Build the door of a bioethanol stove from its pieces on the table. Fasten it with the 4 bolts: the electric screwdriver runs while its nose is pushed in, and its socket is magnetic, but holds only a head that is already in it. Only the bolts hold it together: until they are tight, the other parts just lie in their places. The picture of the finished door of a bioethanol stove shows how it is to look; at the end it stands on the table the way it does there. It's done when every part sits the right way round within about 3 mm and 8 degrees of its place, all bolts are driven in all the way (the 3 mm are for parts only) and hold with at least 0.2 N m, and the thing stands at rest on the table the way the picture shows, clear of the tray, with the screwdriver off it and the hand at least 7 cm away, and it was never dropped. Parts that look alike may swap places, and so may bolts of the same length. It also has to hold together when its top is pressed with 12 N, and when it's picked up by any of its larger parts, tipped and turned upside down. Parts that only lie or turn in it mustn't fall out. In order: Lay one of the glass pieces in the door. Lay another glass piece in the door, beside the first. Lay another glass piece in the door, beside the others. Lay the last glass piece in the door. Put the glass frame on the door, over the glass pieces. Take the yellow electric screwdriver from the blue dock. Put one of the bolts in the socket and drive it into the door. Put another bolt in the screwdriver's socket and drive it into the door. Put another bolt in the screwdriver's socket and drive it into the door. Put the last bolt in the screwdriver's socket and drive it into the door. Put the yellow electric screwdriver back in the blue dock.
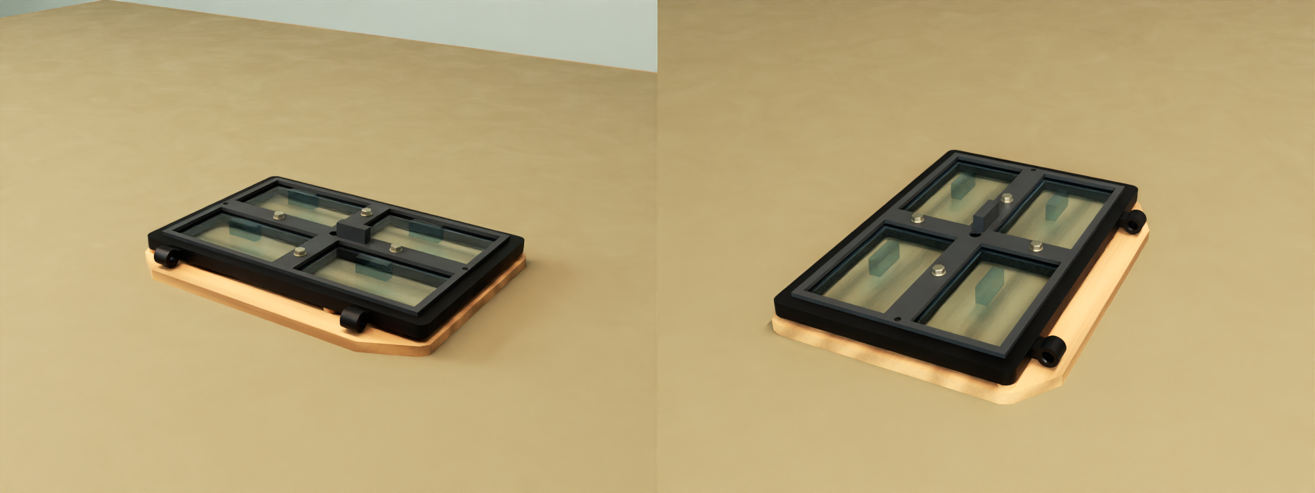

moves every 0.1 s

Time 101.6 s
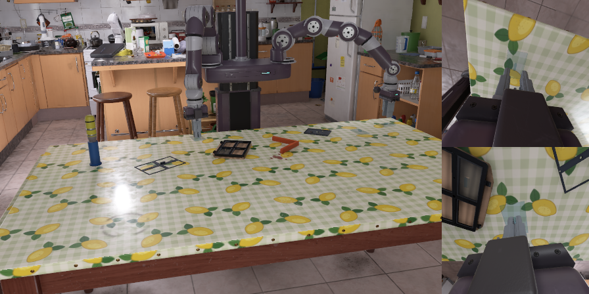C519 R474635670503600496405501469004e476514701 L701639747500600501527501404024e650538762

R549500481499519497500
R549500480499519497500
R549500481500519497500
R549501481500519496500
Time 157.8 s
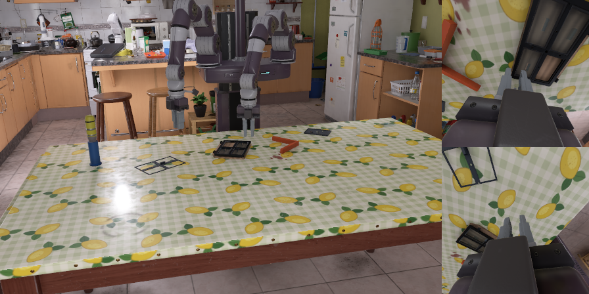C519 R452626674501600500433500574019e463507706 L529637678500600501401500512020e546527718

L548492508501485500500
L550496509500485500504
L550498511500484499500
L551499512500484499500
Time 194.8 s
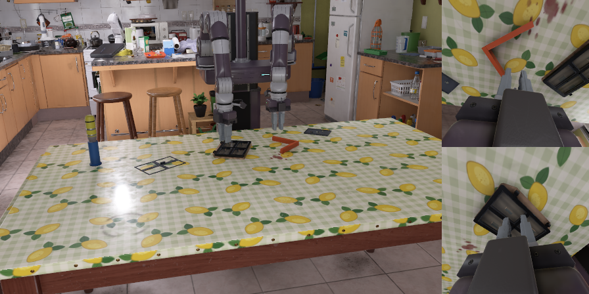C519 R501639662499600500434499575023e496520697 L561632681499600500404499473020e565516719

R502505500 L552497510501487499500
L551497512500487499500
L552496514500486499500
L551496514500486499500
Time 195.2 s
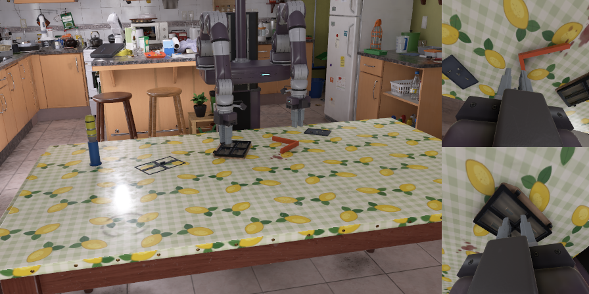C519 R502640662500600500434500575023e496521696 L582630686499600500411499454020e579513720

L551496516500486499500
R500499501 L550496516500486499500
L549495517501486499500
L549494519501485499500
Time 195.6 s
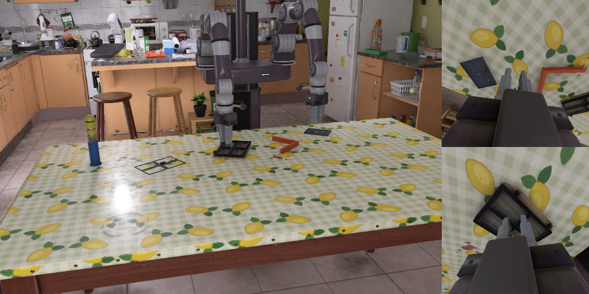C519 R502640662500600500434500575023e496521696 L604628692499600500423499436020e593510724

L548495521501485499500
L548496522500485499500
L548496524500485499500
L546496525500486499500
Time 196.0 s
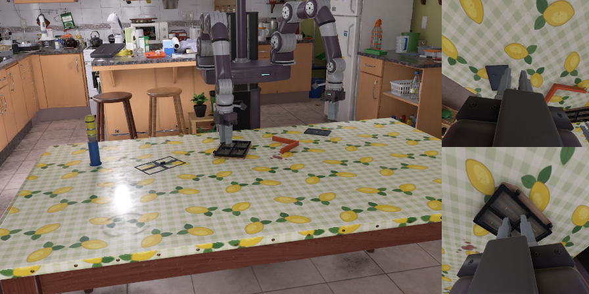C519 R502640662500600500434500575023e496521696 L624627702499600500439499421020e606509731

L541496524501487499500
L535497522501488499500
L527497517501490499500
L519498512500493499500
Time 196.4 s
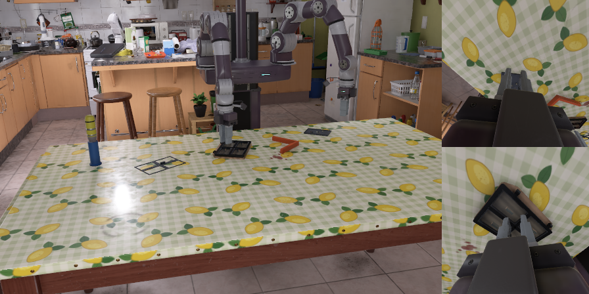C519 R502640662500600500434500575023e496521696 L638626710499600500453500412020e615508737

L510498507
hold
hold
hold
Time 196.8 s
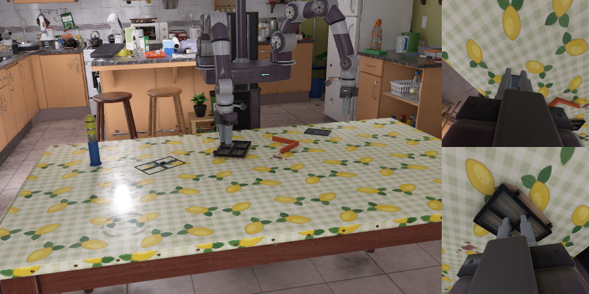C519 R502640662500600500434500575023e496521696 L639626711500600500454500411020e616508738

hold
B501497500
B503489500
L498499500 B506477500
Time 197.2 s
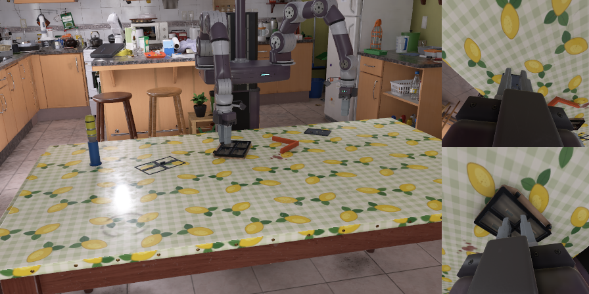C519 R500639661499600500434500575023e494521695 L637626710499600500454500411020e614508737

B509465500
B512455500
B514448500
B515442500
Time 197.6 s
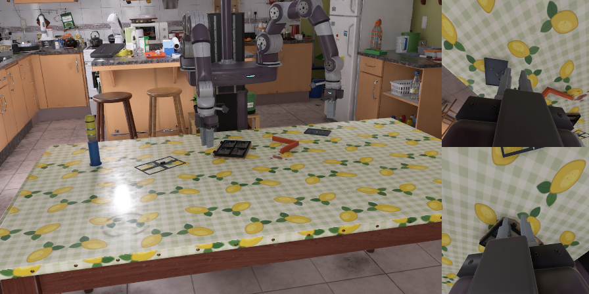C519 R480640652500600500434500575023e477521687 L617626700500600500454500411020e597508729

B516438500
B516438500
B516439500
B515444500
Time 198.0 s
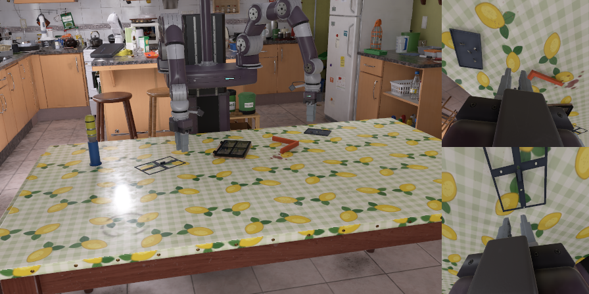C519 R455640640500600500434500575023e452521675 L592626689500600500454500411020e572508717

B513451500
B510460500
B508471500
B505483500
